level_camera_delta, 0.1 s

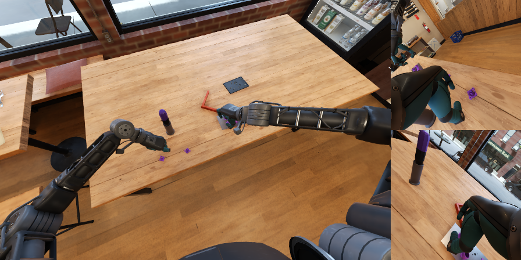R 142 584 309, 0 100 1, -57 0 82, 19, tips 17 23 106, 17 71 108, 7 43 74, -10 40 66. L -177 656 183, 0 100 0, -99 0 15, 20, tips 17 -23 107, 17 -71 108, 7 -44 74, -10 -40 66. Base. Head -15 66. Camera 702, 0 91 41, 100 0 0

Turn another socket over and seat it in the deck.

R500500500500500500501t500500500i500500500m500500500r500500500 L510508509500504500501t500501500m500500500r500500500 B500500500 E500500
